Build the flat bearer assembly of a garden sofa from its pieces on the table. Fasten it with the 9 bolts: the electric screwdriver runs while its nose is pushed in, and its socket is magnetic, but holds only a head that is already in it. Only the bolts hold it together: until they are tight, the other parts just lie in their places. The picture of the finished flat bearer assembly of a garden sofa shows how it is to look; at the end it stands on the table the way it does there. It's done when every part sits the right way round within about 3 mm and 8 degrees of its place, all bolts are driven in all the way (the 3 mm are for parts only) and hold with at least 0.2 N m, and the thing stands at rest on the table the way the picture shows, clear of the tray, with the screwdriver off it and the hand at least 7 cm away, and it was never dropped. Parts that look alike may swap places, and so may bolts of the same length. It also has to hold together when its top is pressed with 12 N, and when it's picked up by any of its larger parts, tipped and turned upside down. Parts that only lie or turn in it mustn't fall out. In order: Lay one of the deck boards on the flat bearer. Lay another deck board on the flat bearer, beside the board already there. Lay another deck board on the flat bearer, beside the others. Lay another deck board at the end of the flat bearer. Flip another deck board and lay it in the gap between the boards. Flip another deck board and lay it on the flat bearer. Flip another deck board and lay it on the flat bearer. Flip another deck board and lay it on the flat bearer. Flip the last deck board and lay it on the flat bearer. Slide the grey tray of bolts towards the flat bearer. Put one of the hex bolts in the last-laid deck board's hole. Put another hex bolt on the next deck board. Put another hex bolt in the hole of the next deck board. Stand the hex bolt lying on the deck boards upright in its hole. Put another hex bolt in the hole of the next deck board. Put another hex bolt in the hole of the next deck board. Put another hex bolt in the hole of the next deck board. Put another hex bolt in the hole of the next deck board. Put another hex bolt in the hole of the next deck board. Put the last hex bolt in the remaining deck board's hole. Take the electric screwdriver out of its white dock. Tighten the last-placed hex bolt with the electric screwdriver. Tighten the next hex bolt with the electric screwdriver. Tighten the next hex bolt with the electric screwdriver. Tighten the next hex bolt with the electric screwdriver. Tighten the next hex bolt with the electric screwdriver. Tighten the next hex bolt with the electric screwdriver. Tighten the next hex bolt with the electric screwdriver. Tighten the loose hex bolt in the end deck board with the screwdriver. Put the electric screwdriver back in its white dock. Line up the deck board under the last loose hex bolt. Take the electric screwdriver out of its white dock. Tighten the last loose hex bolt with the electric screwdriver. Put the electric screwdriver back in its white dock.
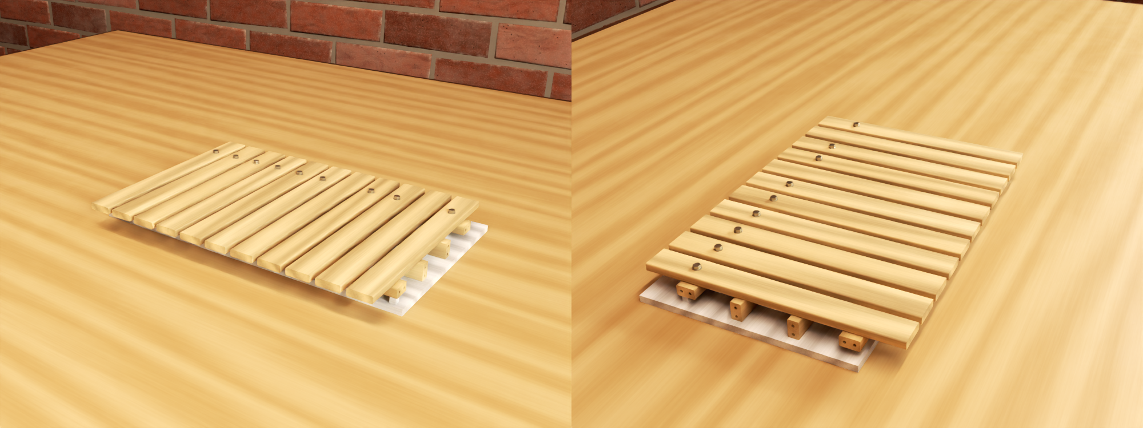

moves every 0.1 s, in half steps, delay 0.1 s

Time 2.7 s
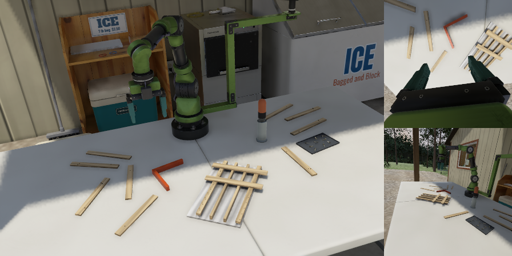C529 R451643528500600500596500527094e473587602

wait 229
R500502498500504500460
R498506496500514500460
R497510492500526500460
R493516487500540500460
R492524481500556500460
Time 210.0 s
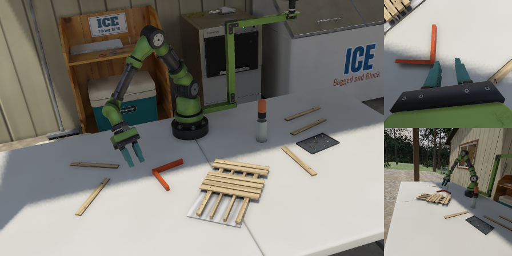C529 R429699542534581452418500442035e454594595

R418510494488576497500
R418510496488574501500
R426508501488568501500
R438506502490558501500
R454506501494542501500
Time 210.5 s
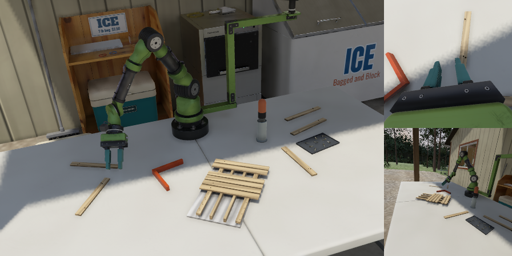C529 R405702541490573432401500514035e453596592

R468504499496528502500
R484502498496514502500
R496500500498504500500
hold
hold
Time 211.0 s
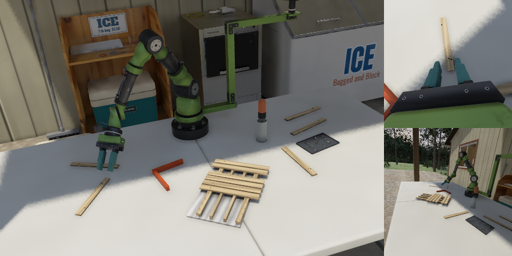C529 R399703541478571433405500532035e453597591

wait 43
R500502500
R498508498
R498516498
R496528496500498500500
R496532496
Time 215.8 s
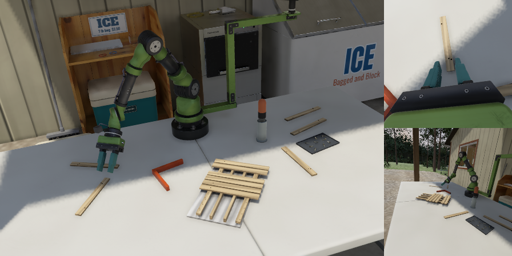C529 R399704541478571433405500531035e452598589

R496528498
R498522498
R498516500
R500510500
R500506500
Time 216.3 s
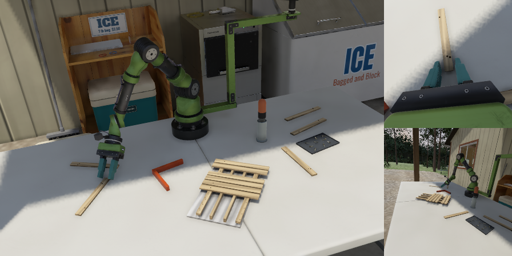C529 R398711540479571433405500530035e448603585

R500504500
R500504500
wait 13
R500500500500500500497
hold
hold
hold
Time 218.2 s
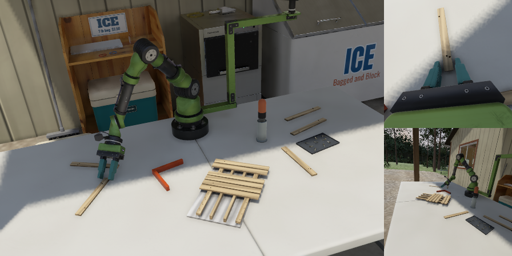C529 R398712540478570432405500530032e448603584

R500500500500500500497
hold
R500500500500500500497
hold
R500500500500500500497
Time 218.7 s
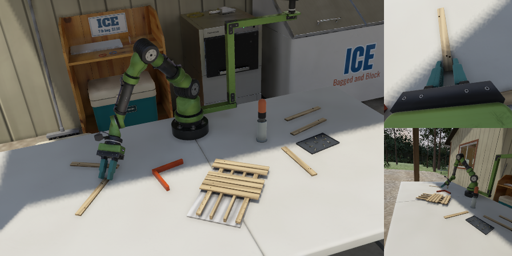C529 R398712540478570432405500530026e448603584

hold
R500500500500500500497
hold
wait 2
R500500500500498500497
hold
